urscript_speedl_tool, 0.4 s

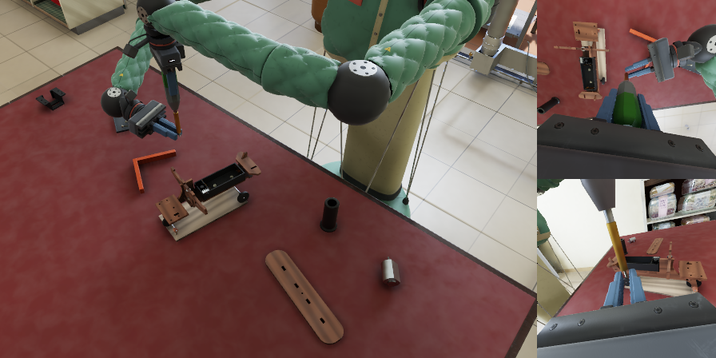R -260 898 980, 86 15 -48, -48 -2 -88, 12. L -247 731 976, -1 100 -2, -44 1 90, 33. Camera 1057, 0 74 67, 100 0 0

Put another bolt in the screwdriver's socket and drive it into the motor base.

speedl(in_tool([0.000, 0.000, -0.014, 0.00, 0.00, 0.00]), a=5) # right
rq_move(228) # right
speedl(in_tool([0.000, -0.002, 0.000, 0.00, 0.00, 0.01]), a=5) # left
rq_move(209) # left
